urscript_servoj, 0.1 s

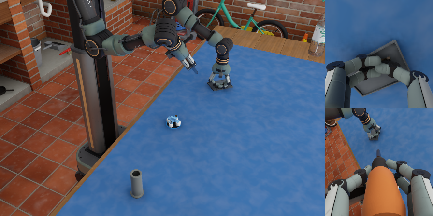R joints 13 0 104 44 -109 49, 476 -83 316, 3 66 -75, 86 -40 -31, 21, tips 0 -19 145, 12 20 146, -12 18 146. L joints 23 3 43 3 -65 15, 499 267 1, 1 0 -100, -95 -30 -1, 0, tips 0 2 127, 12 -5 128, -12 -2 129. Torso joints 888. Base. Camera 959 -1062 924, -41 68 -61, 85 52 1
servoj([0.2306, -0.0027, 1.8231, 0.7674, -1.8984, 0.8570]) # right
rq_move(212) # right
set_thumb([0.000, -0.019, 0.145]) # right
set_index([0.012, 0.020, 0.146]) # right
set_middle([-0.012, 0.018, 0.146]) # right
servoj([0.3934, 0.0525, 0.7524, 0.0539, -1.1341, 0.2641]) # left
rq_move(255) # left
set_thumb([0.000, 0.002, 0.127]) # left
set_index([0.012, -0.005, 0.128]) # left
set_middle([-0.012, -0.002, 0.129]) # left
set_torso([0.888])
set_base([0.000, 0.000, 0.0000])

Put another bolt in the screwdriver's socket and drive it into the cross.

servoj([0.2302, -0.0022, 1.8281, 0.7684, -1.9010, 0.8596]) # right
rq_move(242) # right
set_thumb([0.000, 0.004, 0.134]) # right
set_index([0.012, -0.001, 0.137]) # right
set_middle([-0.012, 0.000, 0.139]) # right
servoj([0.3765, 0.0524, 0.7899, 0.0533, -1.1640, 0.2674]) # left
set_thumb([0.000, -0.009, 0.119]) # left
set_index([0.012, 0.004, 0.123]) # left
set_middle([-0.012, 0.008, 0.123]) # left
set_base([0.000, 0.000, -0.0003])
